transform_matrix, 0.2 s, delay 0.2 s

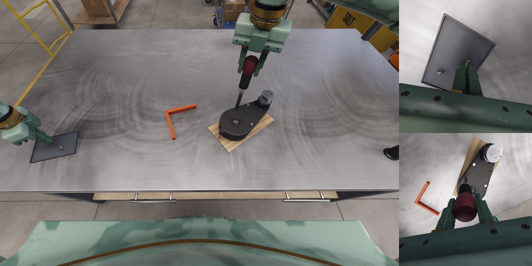R 531 -137 1000, 0 0 -100, -34 -94 0, 34. L 422 550 788, 2 -2 -100, 87 50 1, 4. Base. Head 0 60. Camera 162 0 1284, 50 0 -87, 0 -100 0
right matrix: 0.940 -0.340 0.002 0.531 -0.340 -0.940 -0.004 -0.137 0.003 0.003 -1.000 1.000; gripper: 0.034
left matrix: -0.497 0.868 0.018 0.422 0.868 0.497 -0.015 0.550 -0.023 0.008 -1.000 0.788; gripper: 0.004
base: 0.000 0.000 0.000
head: 0.000 1.046

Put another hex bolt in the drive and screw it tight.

right matrix: 0.940 -0.340 -0.007 0.531 -0.340 -0.940 -0.001 -0.138 -0.006 0.004 -1.000 0.994; gripper: 0.025
left matrix: -0.304 0.949 0.088 0.425 0.946 0.312 -0.093 0.506 -0.115 0.055 -0.992 0.801; gripper: 0.006
head: -0.003 1.044
